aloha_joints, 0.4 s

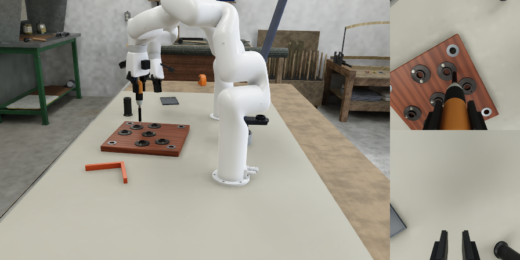R joints 53 30 -86 129 41 76 -42, 408 -461 117, -15 32 -94, 29 92 27, 18. L joints 59 20 -13 95 6 65 10, 441 -94 208, 0 -1 -100, -57 -82 1, 31. Camera 164 1414 565, 2 -94 -34, -100 -3 2
[1.034, 0.356, -0.234, 1.650, 0.098, 1.141, 0.173, 0.35, 0.920, 0.530, -1.505, 2.248, 0.711, 1.332, -0.731, 0.20]

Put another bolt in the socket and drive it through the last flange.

[1.034, 0.355, -0.234, 1.649, 0.098, 1.143, 0.173, 0.22, 0.860, 0.477, -1.509, 2.324, 0.734, 1.070, -1.068, 0.20]
